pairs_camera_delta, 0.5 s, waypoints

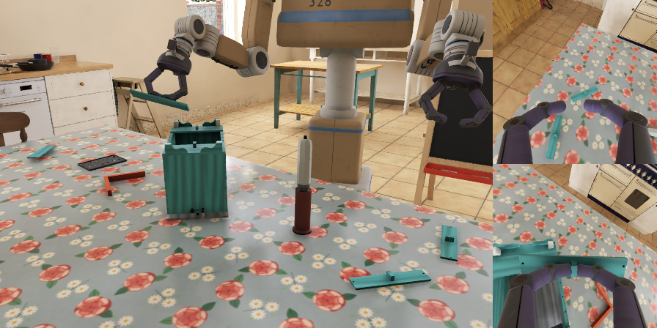R -228 -168 1066, -30 90 -31, -95 -28 10, 3, tips 0 -11 129, 0 8 130. L 398 -74 784, -25 91 -33, -96 -20 18, 24, tips 0 20 130, 0 -20 131. Base. Camera 494, -1 -94 -33

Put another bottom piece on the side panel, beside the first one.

R: position x=+61 y=+58 z=+16 rotation rx=+25.5 ry=-3.4 rz=-11.3 grip=-3 thumb thumb_x=+0 thumb_y=+4 thumb_z=-2 index index_x=+0 index_y=-7 index_z=-3 | L: position x=+0 y=+0 z=+0 rotation rx=-0.1 ry=+0.0 rz=-0.1 grip=-1 thumb thumb_x=+0 thumb_y=+0 thumb_z=+0 index index_x=+0 index_y=-1 index_z=+0
